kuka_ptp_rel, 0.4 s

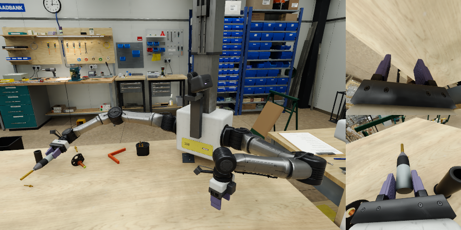R joints 111 70 -146 48 -156 -48 79, 589 -710 91, 89 32 -32, 34 -94 0, 37. L joints 102 60 -88 116 -79 98 -43, 450 291 142, 0 0 -100, -99 17 0, 56. Torso joints 120. Base. Camera 1063 489 689, -79 -53 -32, -56 83 -1

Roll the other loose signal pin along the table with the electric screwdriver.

R: PTP_REL {A1 -0.12, A2 -0.21, A3 0.02, A4 -0.48, A5 0.04, A6 -0.29, A7 0.21}
R: GRIP(0.0)
L: PTP_REL {A1 0.00, A2 -0.03, A3 0.00, A4 -0.06, A5 -0.02, A6 0.00, A7 -0.03}
